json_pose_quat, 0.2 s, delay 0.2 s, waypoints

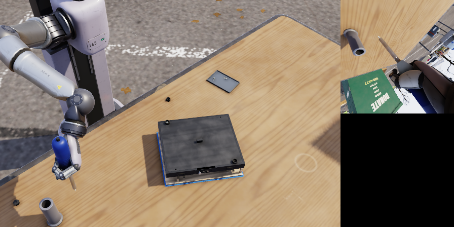R 586 -441 1009, -5 -96 -29, 90 8 -43, 0, tips 30 50 88, 17 31 68, 5 31 67, -8 27 63. Base. Camera 1111 -520 1788, -47 43 -77, 66 75 1
{"arm": {"position": [0.586, -0.441, 1.009], "rotation": [0.300, 0.442, 0.671, -0.514], "gripper": 0.000, "thumb": [0.030, 0.050, 0.088], "index": [0.017, 0.031, 0.068], "middle": [0.005, 0.031, 0.067], "ring": [-0.008, 0.027, 0.063]}, "base": [0.000, 0.000, 0.000]}

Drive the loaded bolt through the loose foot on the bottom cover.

{"arm": {"position": [0.586, -0.439, 1.010], "rotation": [0.304, 0.444, 0.668, -0.514], "thumb": [0.028, 0.064, 0.080], "index": [0.016, 0.038, 0.043], "middle": [0.005, 0.036, 0.041], "ring": [-0.008, 0.034, 0.038]}, "base": [0.064, 0.161, -0.002]}
